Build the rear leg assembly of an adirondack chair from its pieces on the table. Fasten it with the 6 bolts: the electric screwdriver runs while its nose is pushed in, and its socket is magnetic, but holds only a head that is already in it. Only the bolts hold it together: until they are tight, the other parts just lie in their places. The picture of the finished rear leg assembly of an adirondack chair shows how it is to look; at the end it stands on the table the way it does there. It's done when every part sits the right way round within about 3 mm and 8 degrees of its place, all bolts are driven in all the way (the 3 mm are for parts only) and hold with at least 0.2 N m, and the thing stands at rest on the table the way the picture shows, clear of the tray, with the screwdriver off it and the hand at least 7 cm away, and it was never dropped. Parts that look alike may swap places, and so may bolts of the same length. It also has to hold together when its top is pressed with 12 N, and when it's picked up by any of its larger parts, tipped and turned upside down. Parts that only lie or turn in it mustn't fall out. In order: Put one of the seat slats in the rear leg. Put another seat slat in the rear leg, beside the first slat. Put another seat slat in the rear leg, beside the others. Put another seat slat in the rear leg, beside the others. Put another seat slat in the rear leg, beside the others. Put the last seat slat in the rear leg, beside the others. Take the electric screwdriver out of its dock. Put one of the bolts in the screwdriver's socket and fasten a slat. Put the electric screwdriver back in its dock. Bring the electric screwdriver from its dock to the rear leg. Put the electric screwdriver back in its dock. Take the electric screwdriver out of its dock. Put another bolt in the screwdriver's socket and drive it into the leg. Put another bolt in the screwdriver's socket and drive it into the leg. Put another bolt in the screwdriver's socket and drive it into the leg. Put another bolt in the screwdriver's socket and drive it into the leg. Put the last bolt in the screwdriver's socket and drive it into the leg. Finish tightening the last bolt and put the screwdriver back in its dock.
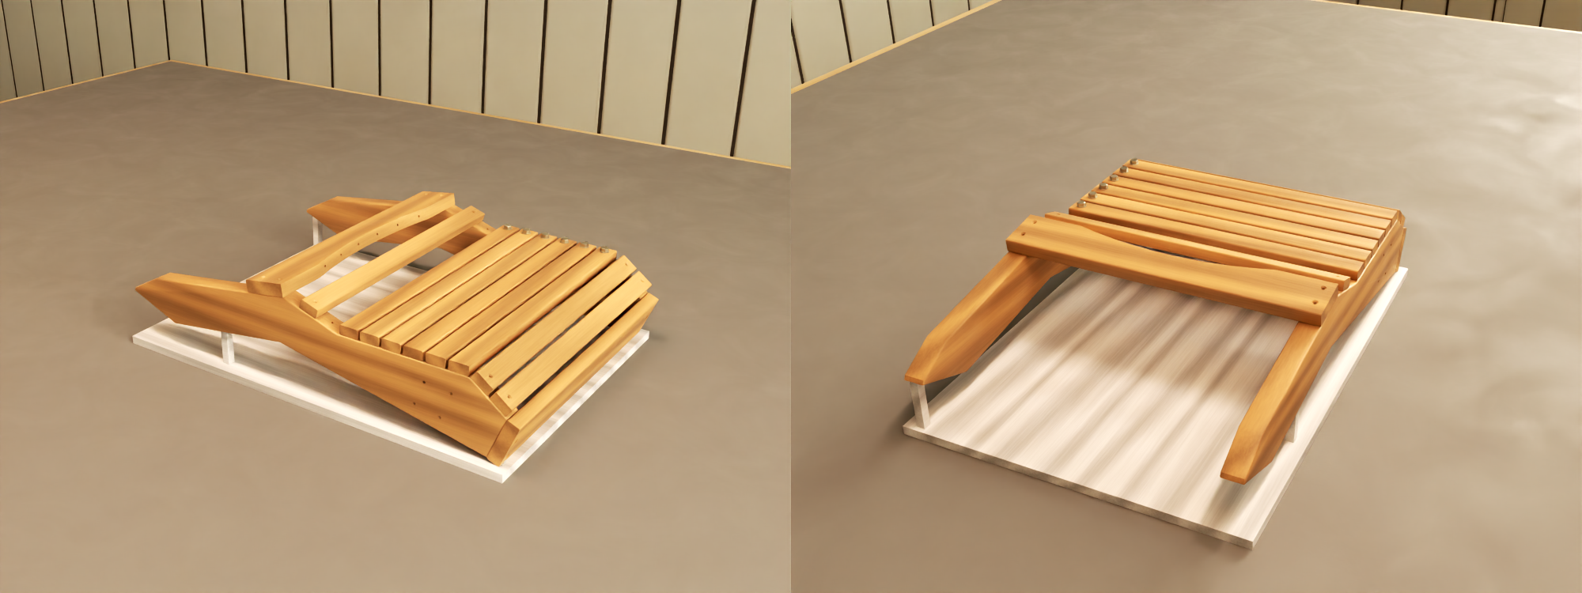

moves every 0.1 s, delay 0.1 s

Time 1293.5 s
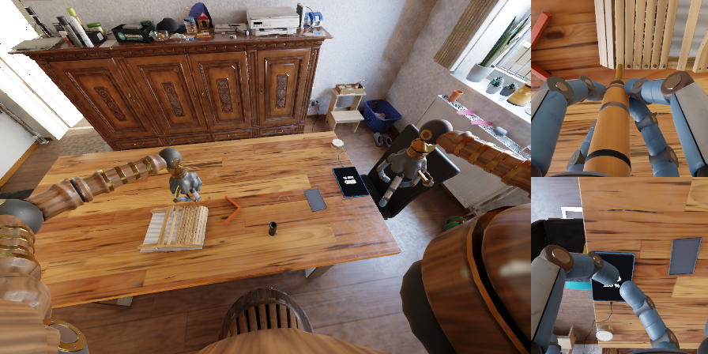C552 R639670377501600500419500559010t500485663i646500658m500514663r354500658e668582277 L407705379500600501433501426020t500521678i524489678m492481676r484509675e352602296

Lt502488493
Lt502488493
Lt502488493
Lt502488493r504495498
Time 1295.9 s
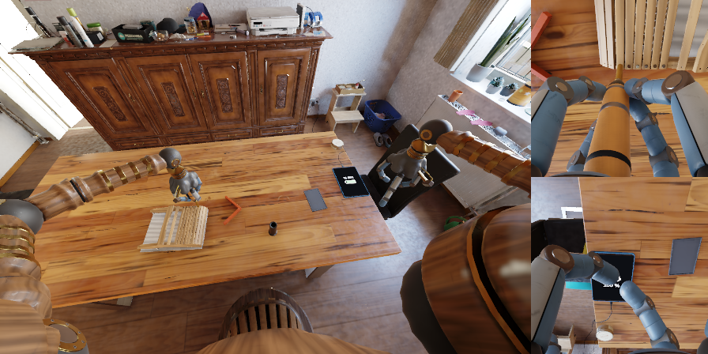C552 R639670377501600500419500559010t500485663i646500658m500514663r354500658e668582277 L407705379501600501433501426020t500521678i524489678m492481676r484509675e352602296

Lt502488493
Lt502488493
Lt502488493
Lt502488494m502506498
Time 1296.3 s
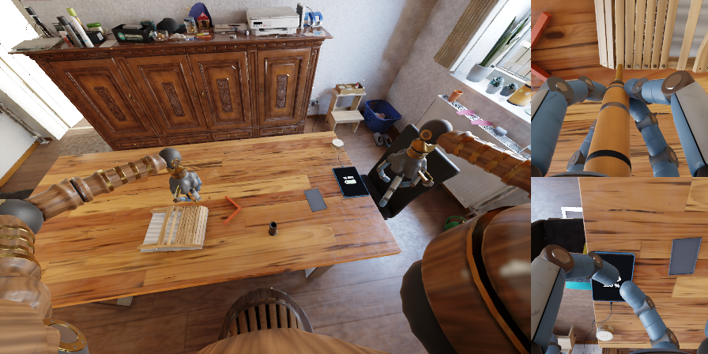C552 R639670377501600500419500559010t500485663i646500658m500514663r354500658e668582277 L407705379501600501433501426020t500521678i524489678m492481676r484509675e352602296

Lt502488494
Lt502488493
Lt502488493
Lt502488493
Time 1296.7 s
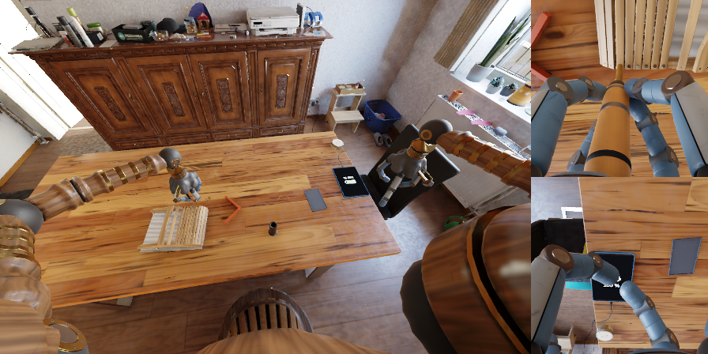C552 R639670377501600500419500559010t500485663i646500658m500514663r354500658e668582277 L407705379501600501433501426020t500521678i523489678m492481676r484509675e352602296

Lt502488493
Lt502488493
Lt502488493
Lt502488493
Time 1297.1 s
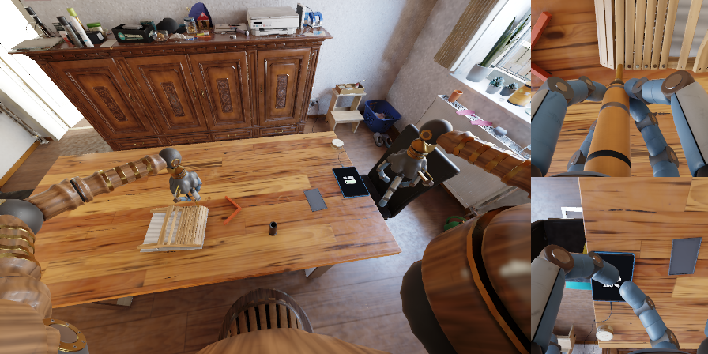C552 R639670377501600500419500559010t500485663i646500658m500514663r354500658e668582277 L407705379501600501433501426020t500521678i523489678m492481676r484509675e352602296

Lt502488493
Lt502488493
Lt502488493
Lt502488493
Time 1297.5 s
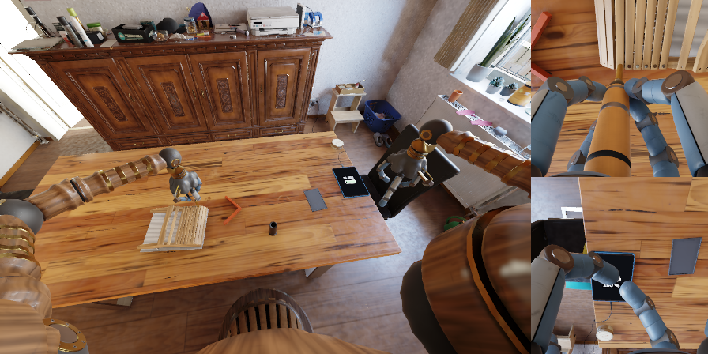C552 R639670377501600500419500559010t500485663i646500658m500514663r354500658e668582277 L407705379501600501433501426020t500521677i523489678m492481676r484509675e352602296

Lt502488493
Lt502488493
Lt502488493
Lt502488493
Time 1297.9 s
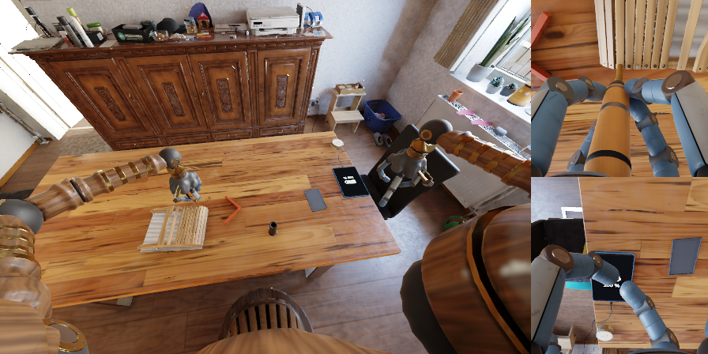C552 R639670377501600500419500559010t500485663i646500658m500514663r354500658e668582277 L407705379501600501433501426020t500521677i523489678m492481676r484509675e352602296

Lt502488493
Lt502488493
Lt502488493
Lt502488493
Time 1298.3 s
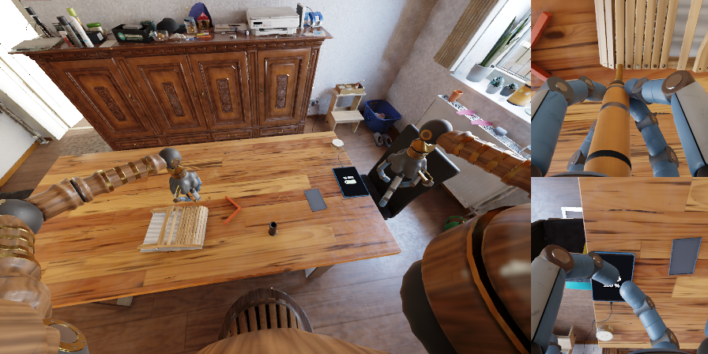C552 R639670377501600500419500559010t500485663i646500658m500514663r354500658e668582277 L407705379501600501433501426020t500521677i523489678m492481676r484509675e352602296

Lt502490495i480514489m502503499r503494499
L498500499501500501500t502491496i482514491m503502499r501494500
Lt502492496i484514492m504501499r500494500
L497500499501500502500t501493497i485513493m504500500
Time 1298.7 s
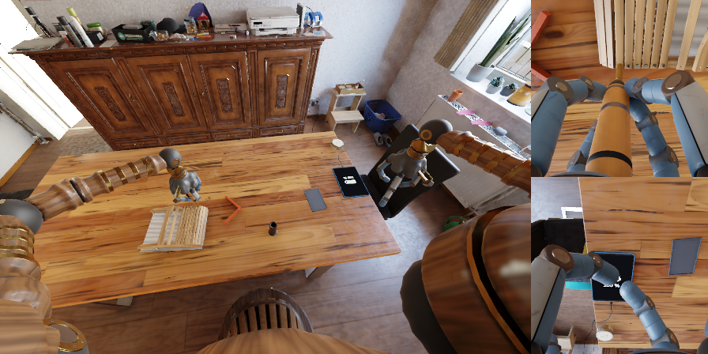C552 R639670377501600500419500559010t500485663i646500658m500514663r354500658e668582277 L407705379500600502433501426021t500522678i524489678m492481676r484509676e352602296

L497500500502500502500t501494497i486513493
L497500500502500502500t501494497i487512494
Lt501493497m502500500r502499499
L498500499t501493497
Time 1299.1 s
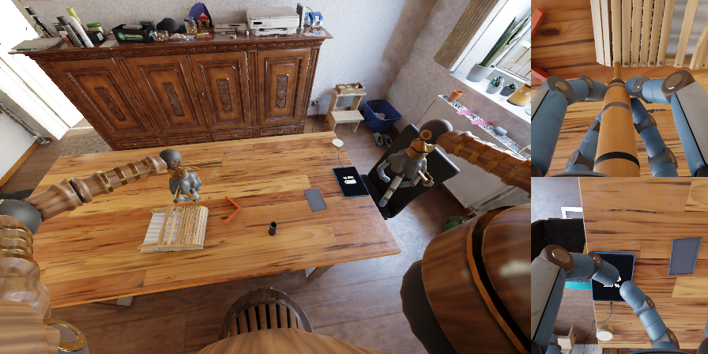C552 R639670377501600500419500559010t500485663i646500658m500514663r354500658e668582277 L406705380498600503433501426023t500523678i524490678m494480677r482505676e351602295

Lt501494497i488511495
Lt501494497
Lt501494497i488510495
Lt501494497
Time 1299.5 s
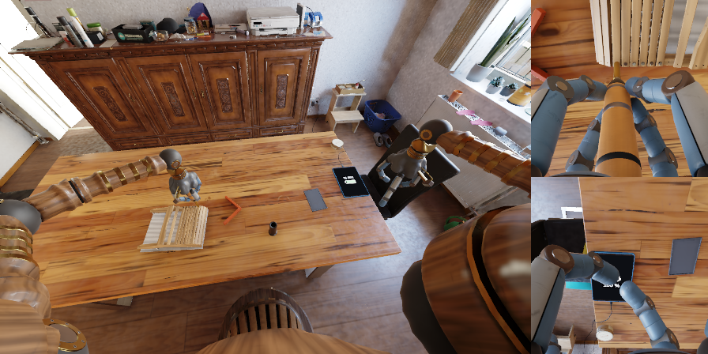C552 R639670377501600500419500559010t500485663i646500658m500514663r354500658e668582277 L406705380498600503433501426024t500523679i524490678m495480677r482506676e351602295

Lt501494497
Lt501494497
Lt501494497i489510495
L499500500501500500500t501494497r503499499
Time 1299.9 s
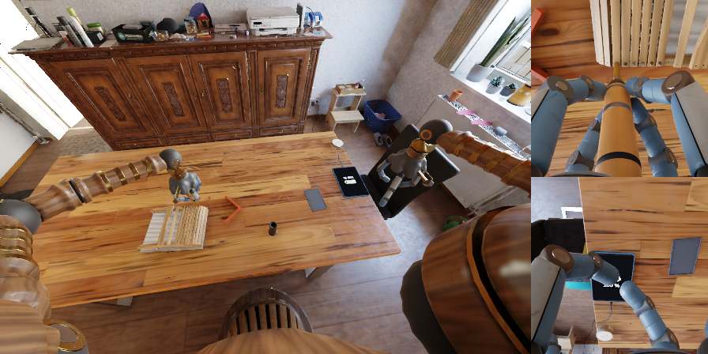C552 R639670377501600500419500559010t500485663i646500658m500514663r354500658e668582277 L406705380498600503433501426024t500523679i524490678m495480677r482506676e351602295

Lt501494497i489509495
Lt501494497
Lt501493496
Lt501493496m501501499
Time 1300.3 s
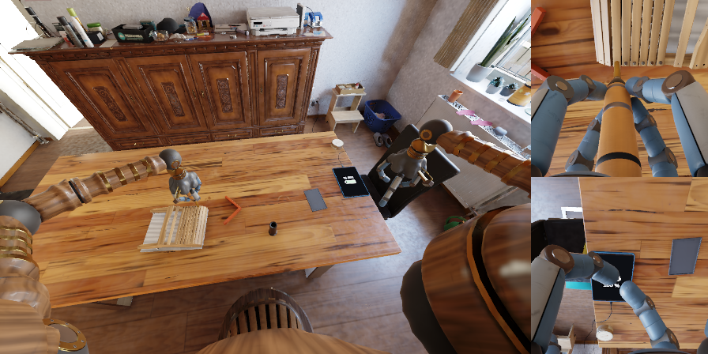C552 R639670377501600500419500559010t500485663i646500658m500514663r354500658e668582277 L406705380498600504433502426024t500523679i524490678m495480677r482506677e351602295

Lt501494497
Lt501494497i489508495
Lt501493497r503499498
L499501499t501489495i484508493m499505498r507501496
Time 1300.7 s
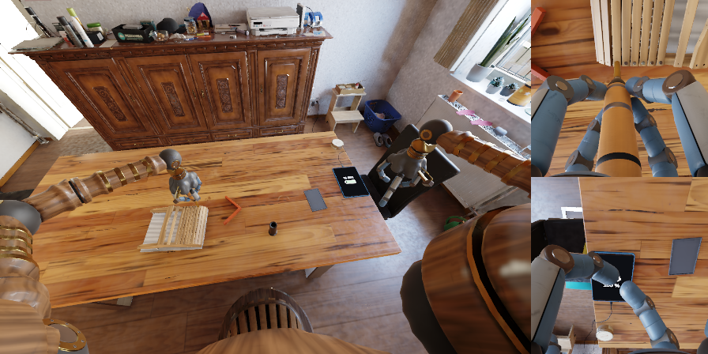C552 R639670377501600500419500559010t500485663i646500658m500514663r354500658e668582277 L406705380498600504433502426024t500523679i524490678m495480676r482506677e351602295

L499502499t501486493i479508489m498510495r512502493
Lt501492496i488504494m499505497r506501496
L499501500t500500499i500501500m501499500r500499500
Lt500502500i502501501m502497501r498499501
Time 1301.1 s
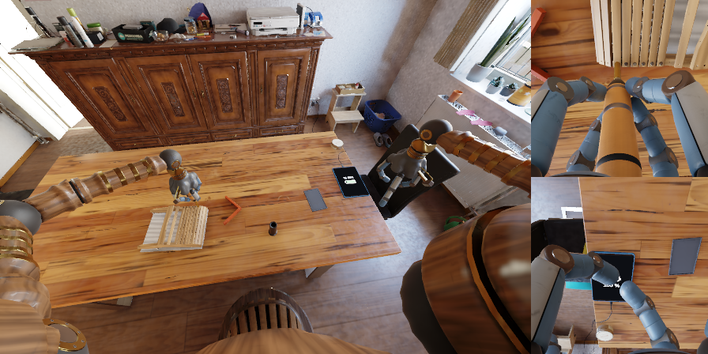C552 R639670377501600500419500559010t500485663i646500658m500514663r354500658e668582277 L406705380498600504433502426022t500523678i523489677m493481676r482507676e351602295

Lt500502500i503502500
Lt500502500i503501500m501497500r497499500
Lt500503500i503501500m500496500r497499500
Lt500505500i505504501m502494501r492498501
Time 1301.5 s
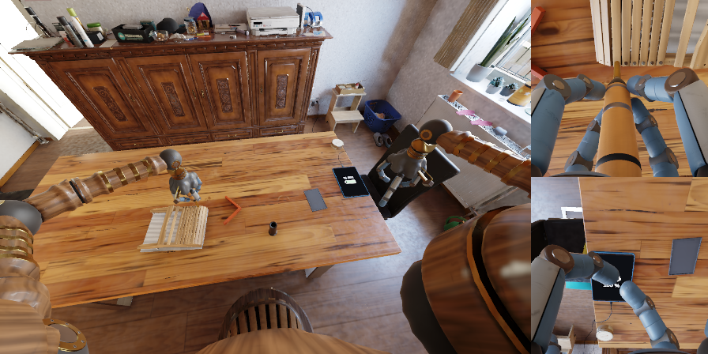C552 R639670377501600500419500559010t500485663i646500658m500514663r354500658e668582277 L406705380498600504433502426029t500526679i527490678m495478676r480506677e352602295

Li504507501m503494502r492496502
Li502507501m504495502r493496502
Li501505500r496497501
Li500503500m502498501r497498501
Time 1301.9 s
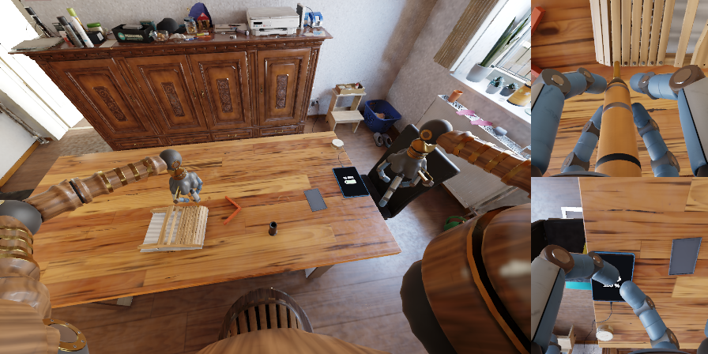C552 R639670377501600500419500559010t500485663i646500658m500514663r354500658e668582277 L406705380498600504433502426039t500531679i530497679m498472678r472502678e352602295

Li500502500
hold
L500501499500500499500m501499500
L500501498499500499500
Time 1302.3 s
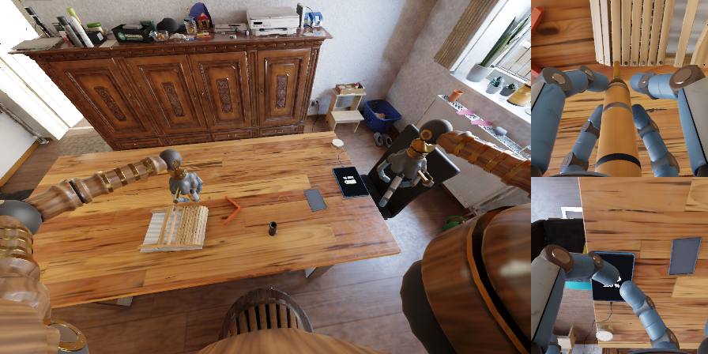C552 R639670377501600500419500559010t500485663i646500658m500514663r354500658e668582277 L406705380498600504433502426041t500531679i531499679m500471679r470500679e352602295

L500500497498500499500m500499500
L500500497498500498500
L500501498
hold
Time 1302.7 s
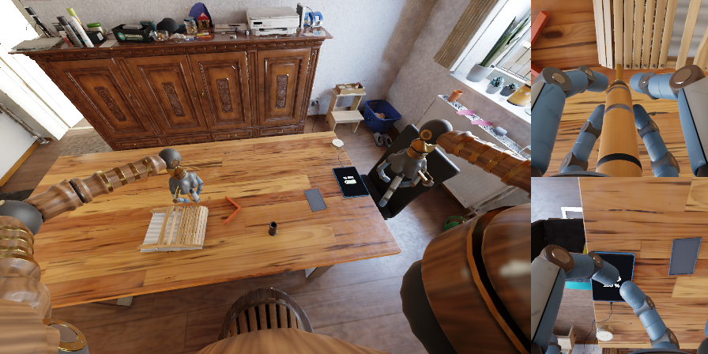C552 R639670377501600500419500559010t500485663i646500658m500514663r354500658e668582277 L407705379500600501433501426042t500531679i531499679m500470679r470500679e352603295

hold
Lt500496500i495501500m500504500r505500500
hold
Lt500496500i495500500m500505500r506500500
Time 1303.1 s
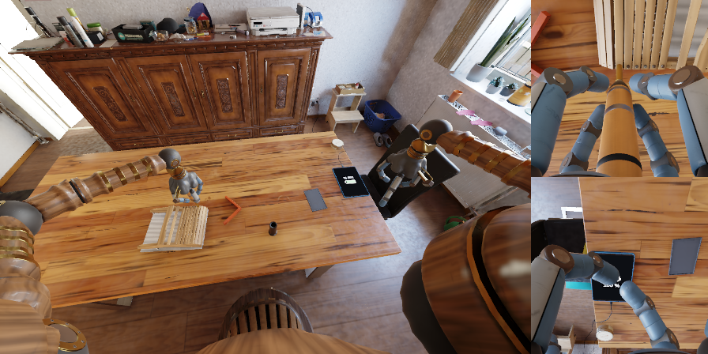C552 R639670377501600500419500559010t500485663i646500658m500514663r354500658e668582277 L407705379500600501433501426038t500529679i528500679m500471679r472500679e352603295

Lt500496500i495500500m500505500r506500500
Lt500496500i495500500m500505500r506500500
Lt500496500i499500500m500505500r506500500
Lt500501500i500500499m500505500r501500499
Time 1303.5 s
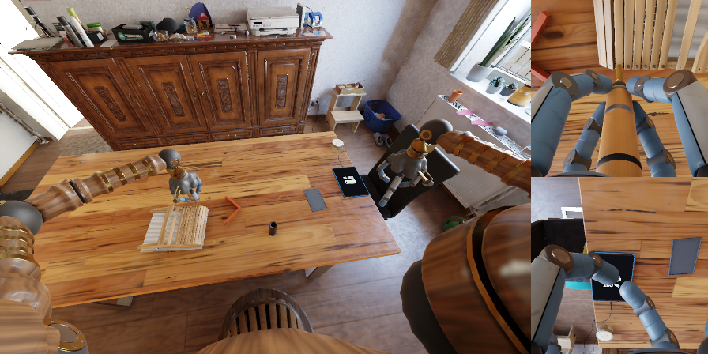C552 R639670377501600500419500559010t500485663i646500658m500514663r354500658e668582277 L407705379500600501433501426028t500525679i525500680m500477679r477500680e352603295

Lt500498498i495500497m500503498r505500497
Lt500492496i486500494m500510494r512500493
Lt500487494i480500491m500516491r519500490
Lt500486494i479500490m500518490r521500489
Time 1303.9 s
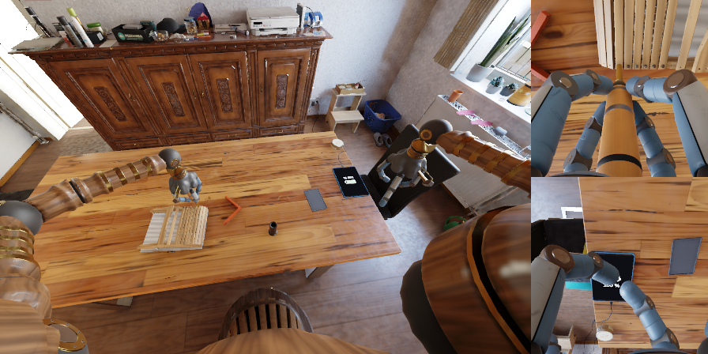C552 R639670377501600500419500559010t500485663i646500658m500514663r354500658e668582277 L407705379500600501433501426026t500524678i524500679m500478678r479500679e352603295

hold
Li480501489
Lt500488493
L500502499
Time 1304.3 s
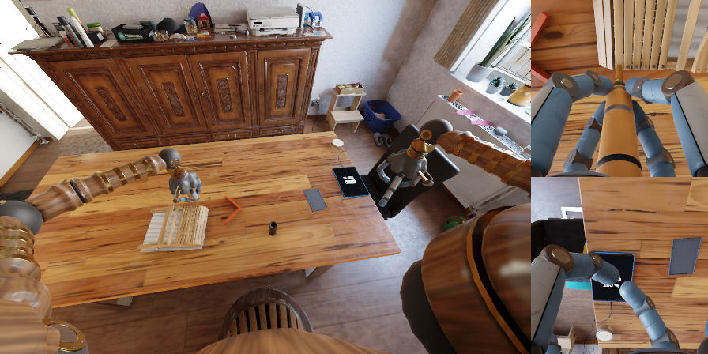C552 R639670377501600500419500559010t500485663i646500658m500514663r354500658e668582277 L407705379500600501433501426025t500523679i523500679m500479678r479500679e352603295

L499511499
L499519499e506508504
L499517498r520499489
L498515498i480504490
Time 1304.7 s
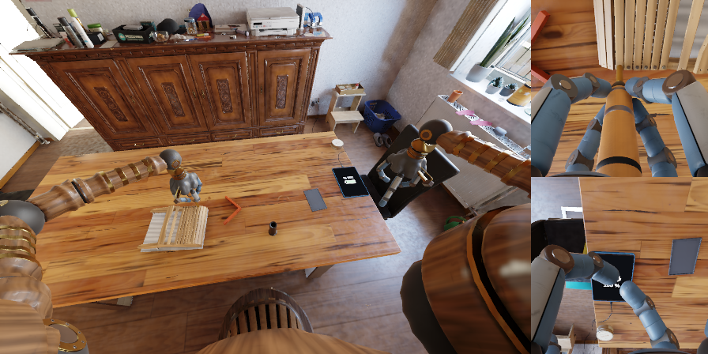C552 R639670377501600501419500559010t500485663i646500658m500514663r354500658e667582278 L406707380500600502433501425023t500523678i522492678m493480677r481508678e352603297

L499506498
L500497497i484515492
L501495497499502499500
Li484516491m510512493r513491492
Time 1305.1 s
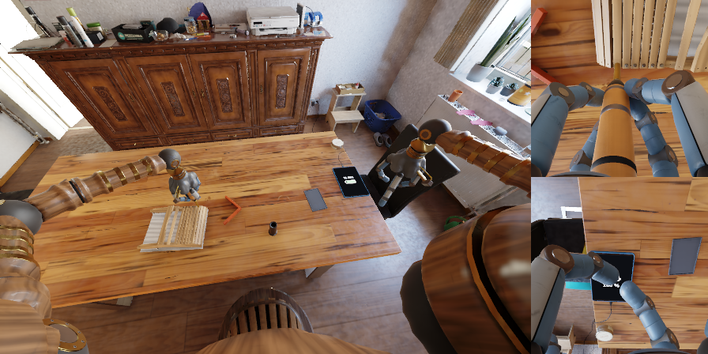C552 R639670377501600500419500559010t500485663i646500658m500514663r354500658e668582277 L406705380500600502434501425018t500521677i520484677m490484675r486510676e352602295

Lt500490495i482515491m508512493
Li482514491
Lr513492493
Li482513491
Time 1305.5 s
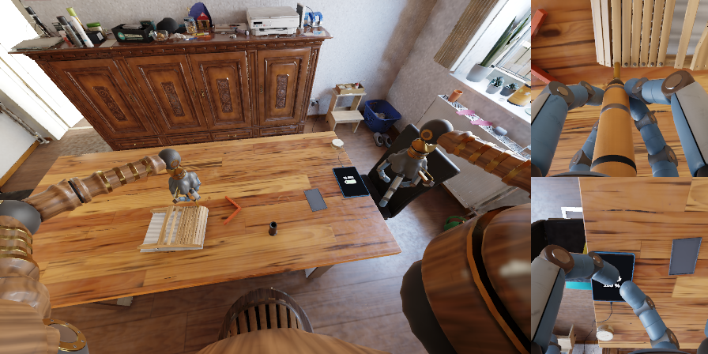C552 R639670376501600501419500559010t500485663i646500658m500514663r354500658e668581277 L406705380499600503433502426018t500521678i520484677m490484676r486509676e351602295

Lm507512493r513493493
hold
Li482512491
Lr513494492
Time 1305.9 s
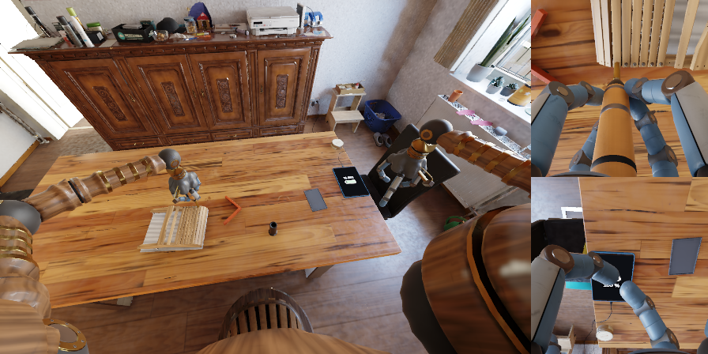C552 R639670376501600500419500559010t500485663i646500658m500514663r354500658e668582277 L406705379500600503433502426018t500521678i520484677m490484676r486510676e352602295

hold
Li482511491m506512493
Lt501490495
Lt501490495r513495493
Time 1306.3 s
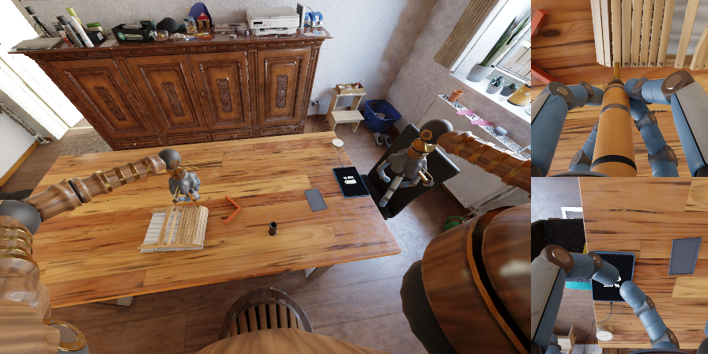C552 R639670376501600500419500559010t500485663i646500658m500514663r354500658e668582277 L406705379500600503433502426018t500521678i520484677m490484675r486510676e352602295

Lt501490495i483510491
Lt501490495
Lt501490495m506512493
Lt501490495i482510491
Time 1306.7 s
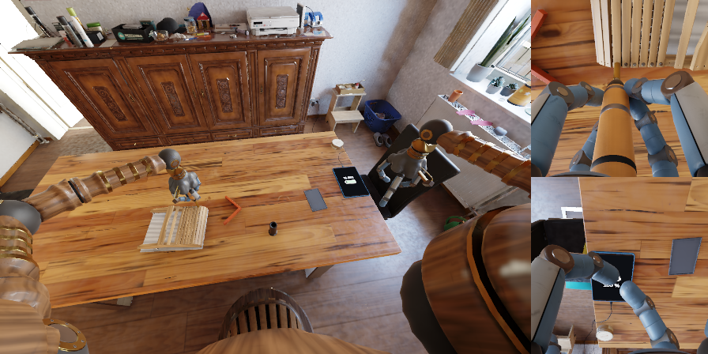C552 R639670377501600500419500559010t500485663i646500658m500514663r354500658e668582277 L406705379500600502433501426017t500521678i520483677m489484675r486510676e352602295

Lt501490495
Lt501490495i482509491r513496493
Lt501490495i483509491m506512493
Lt501490494i482509490r513496492
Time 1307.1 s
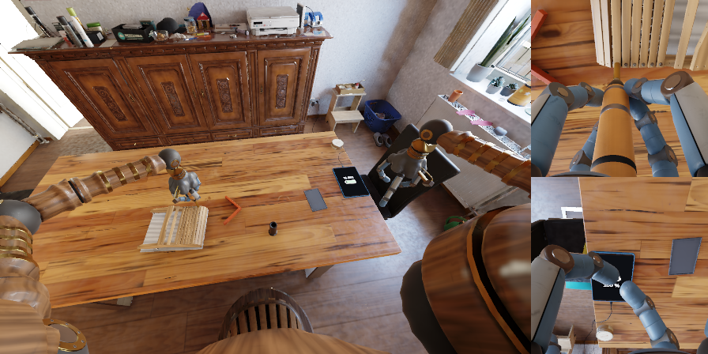C552 R639670377501600500419500559010t500485663i646500658m500514663r354500658e668582277 L406705379499600502433501426017t500521678i519483677m489484675r486510676e352602295

Lt501490494m505512493
Lt501490494
Lt501490495
Lt501491495
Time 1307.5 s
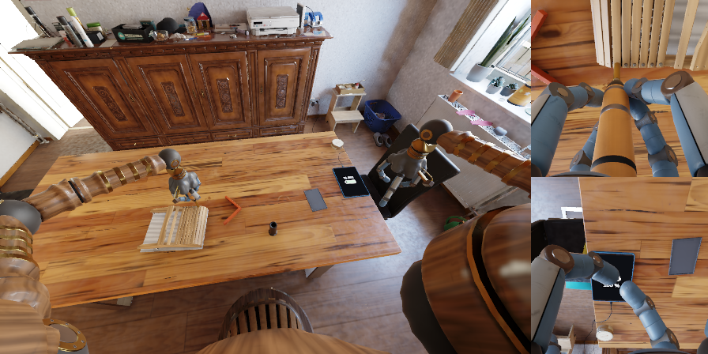C552 R639670377501600500419500559010t500485663i646500658m500514663r354500658e668582277 L406705379499600502433501426017t500521678i519483676m489484675r486510676e352602295

Lt501491495i483509491r512497493
Lt501490495
Lt501490495i483508491
Lt501490495
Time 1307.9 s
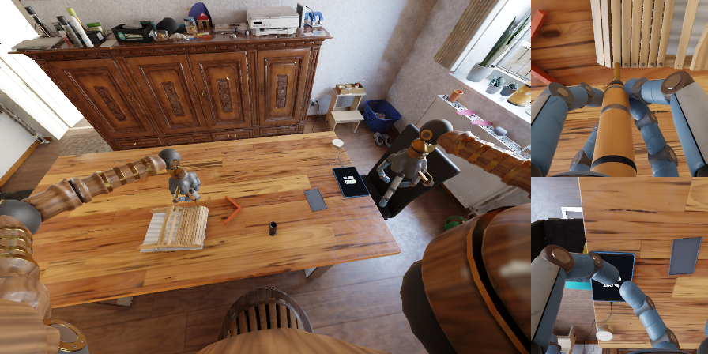C552 R639670377501600500419500559010t500485663i646500658m500514663r354500658e668582277 L406705379499600502433501426017t500521678i519483676m489484675r486510676e352602295

Lt501490495
Lt501490495
Lt502490495m505512493
Lt502491495
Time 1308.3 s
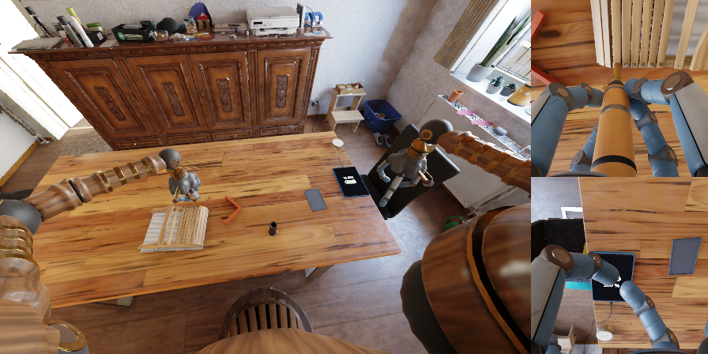C552 R639670377501600500419500559010t500485663i646500658m500514663r354500658e668582277 L406705379499600502433501426017t500521678i519482676m488484675r486510676e352602295

Lt502491494
Lt502490494
Lt502490495
Lt502490495
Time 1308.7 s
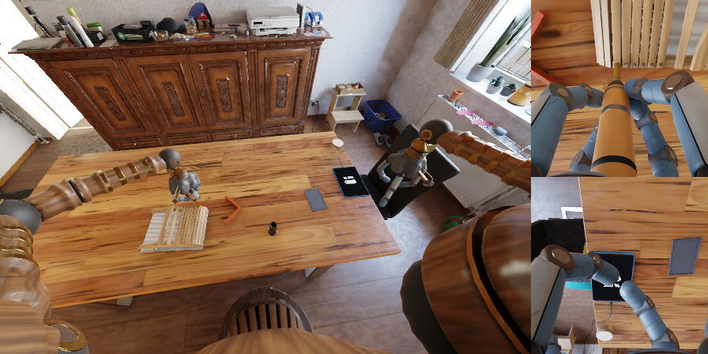C552 R639670377501600500419500559010t500485663i646500658m500514663r354500658e668582277 L406705379500600502433501426017t500521677i519482676m488484675r486511676e352602295

Lt502490495
Lt502490495r512497492
Lt502490495
Lt502491495
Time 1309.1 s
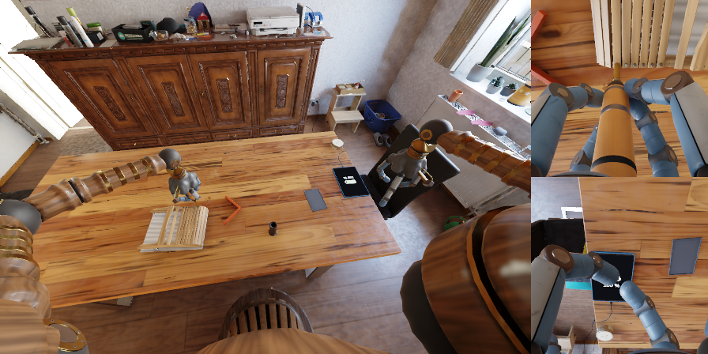C552 R639670377501600500419500559010t500485663i646500658m500514663r354500658e668582277 L406705379500600502433501426017t500521678i519482676m488484675r486511676e352602295

Lt502491495r512498493
Lt502490495m505512493
Lt502490495
Lt502490495
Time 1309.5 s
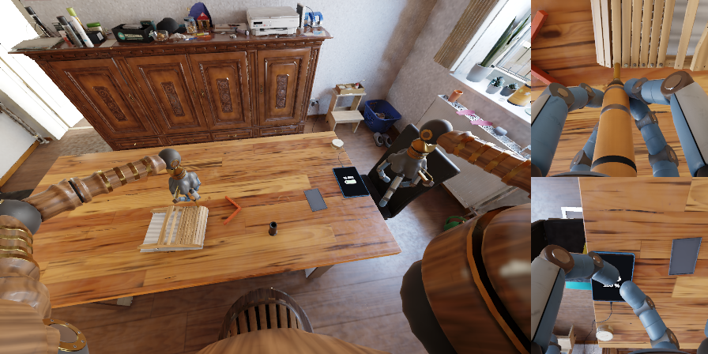C552 R639670377501600500419500559010t500485663i646500658m500514663r354500658e668582277 L406705379500600502433501426017t500521678i519482676m488484675r486511676e352602295

Lt502490495
Lt502490494
Lt502490494
Lt502490494
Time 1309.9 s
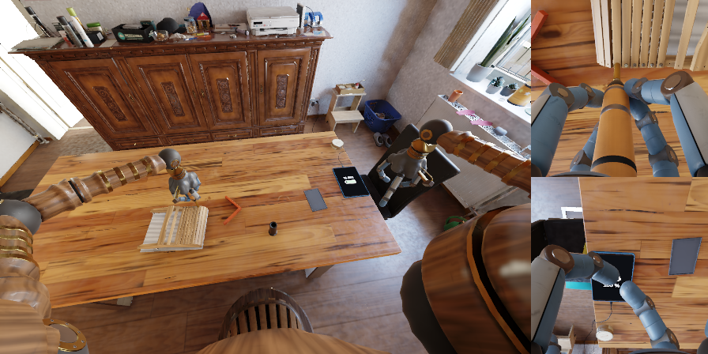C552 R639670377501600500419500559010t500485663i646500658m500514663r354500658e668582277 L406705379500600502433501426017t500521678i519482676m488484675r486511676e352602295

Lt502490495
Lt502490495
Lt502490495
Lt502490495m504511493
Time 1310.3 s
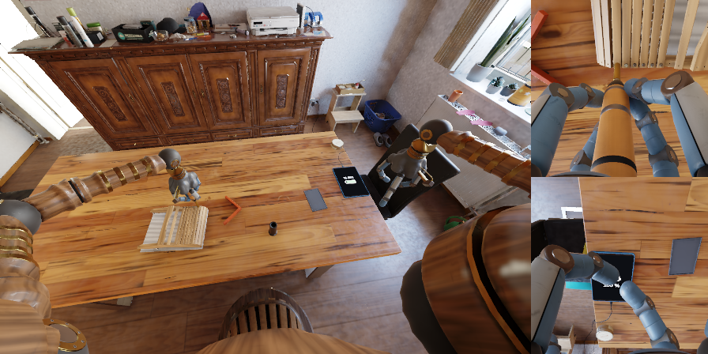C552 R639670377501600500419500559010t500485663i646500658m500514663r354500658e668582277 L406705379500600502433501426017t500521678i519482676m488484675r486511676e352602295

Lt502490495
Lt502490495
Lt502490495m505511494
Lt502490494
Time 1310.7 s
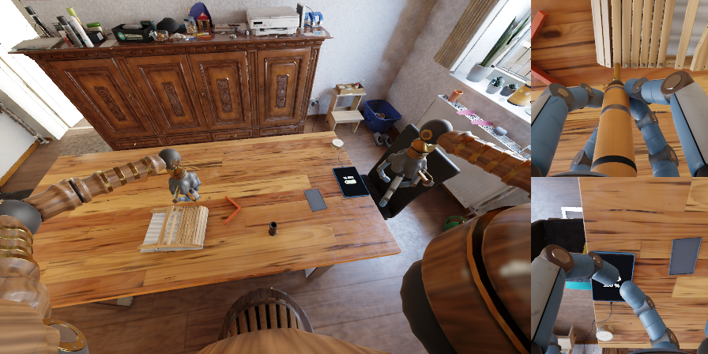C552 R639670377501600500419500559010t500485663i646500658m500514663r354500658e668582277 L406705379500600502433501426017t500521678i518482676m487485675r486511676e352602295

Lt502490494
Lt502490494
Lt502490495r512498493
Lt502490495
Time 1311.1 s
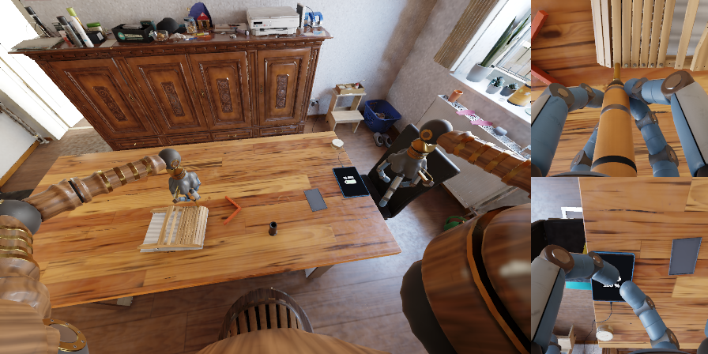C552 R639670377501600500419500559010t500485663i646500658m500514663r354500658e668582277 L406705379500600502433501426017t500521677i518482676m488485675r486511676e352602295

Lt502490495
Lt502490494m505510494
Lt502490494
Lt502490494
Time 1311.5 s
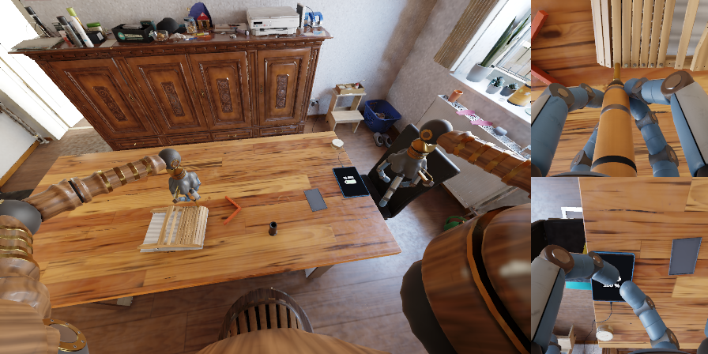C552 R639670377501600500419500559010t500485663i646500658m500514663r354500658e668582277 L406705379500600502433501426017t500521678i518482676m488485675r486511676e352602295

Lt502490495
Lt502491495i486509492m505509495r510498494
Lt502493496i488510494m505506497r508497495
L500499498500500500500t502494497i490511496m505505498r507496497
